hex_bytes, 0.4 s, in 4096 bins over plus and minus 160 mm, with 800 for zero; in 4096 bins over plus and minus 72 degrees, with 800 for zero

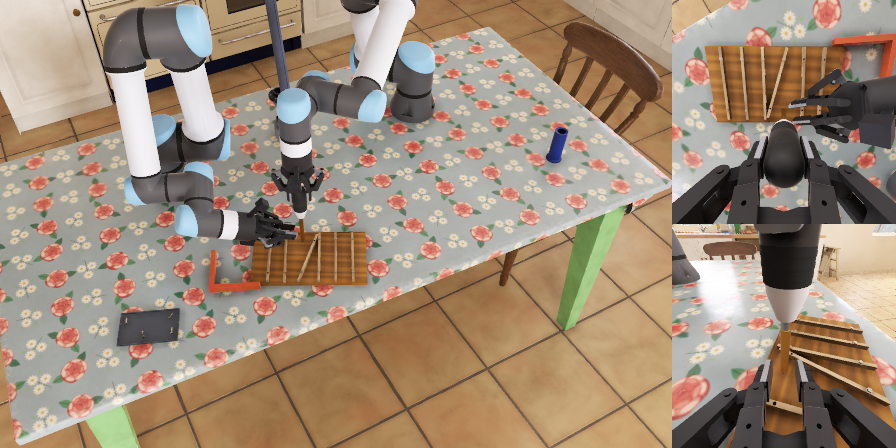R -150 1324 1204, 88 41 24, 26 -1 -97, 26. L -111 1196 1212, 0 100 -5, -100 0 -1, 35. Camera 2151, -1 73 68, 100 1 0

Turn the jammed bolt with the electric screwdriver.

800800800800800800B207FF7FF824800800800B42
